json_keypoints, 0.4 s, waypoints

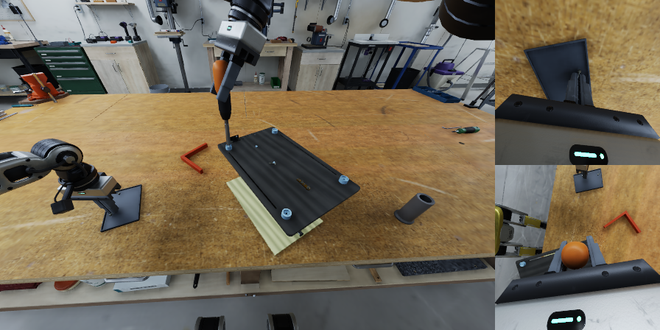R 493 45 328, -20 45 -87, 91 41 0, 34. L 419 398 17, 0 0 -100, 3 100 0, 2. Base. Head -2 42. Camera 123 -3 449, 74 -3 -67, -3 -100 0
{"right": {"points": [517.1, -9.3, 432.6, 468.2, 33.8, 328.3, 517.5, 55.8, 328.2]}, "left": {"points": [418.5, 398.0, 136.8, 419.1, 408.4, 16.7, 418.4, 386.7, 16.8]}, "base": [0.0, 0.0, 0.000], "head": [-0.034, 0.734]}

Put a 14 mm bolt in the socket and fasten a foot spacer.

{"right": {"points": [517.7, -5.7, 432.3, 472.6, 39.7, 328.3, 513.3, 58.0, 328.2]}, "left": {"points": [418.5, 398.1, 134.9, 419.0, 407.8, 14.9, 418.2, 387.4, 14.9]}, "base": [0.3, 0.0, 0.000], "head": [-0.035, 0.734]}
